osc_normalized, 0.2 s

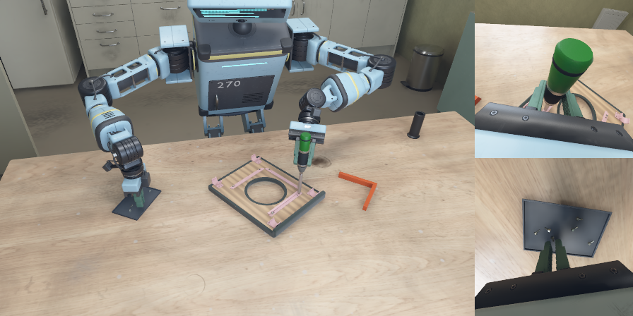R 536 -420 22, 0 1 -100, -98 20 0, 9. L 608 94 164, 75 -35 -56, -42 -91 0, 31. Base. Camera 1480 -264 876, -79 14 -60, 18 98 -1

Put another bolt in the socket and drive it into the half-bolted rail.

[-0.006, 0.001, -0.025, -0.005, 0.008, 0.011, 0.83, -0.005, 0.001, 0.000, 0.000, 0.000, 0.000, 1.00, 0.000, 0.000, 0.000]
